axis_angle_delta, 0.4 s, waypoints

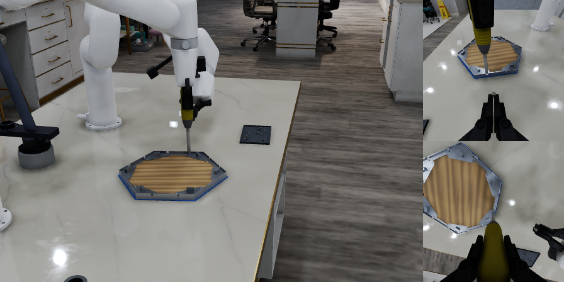R 433 120 185, 0 1 -100, -35 94 1, 34. L 410 256 95, 0 -85 -52, -100 0 0, 2. Camera 814 -1153 620, -22 89 -39, 97 23 -2

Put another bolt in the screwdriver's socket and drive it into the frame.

right position: -0.1 -0.2 -0.5; rotation: -0.89 0.45 0.01 0.6; gripper: 0.0
left position: 0.0 0.0 0.0; gripper: 0.0
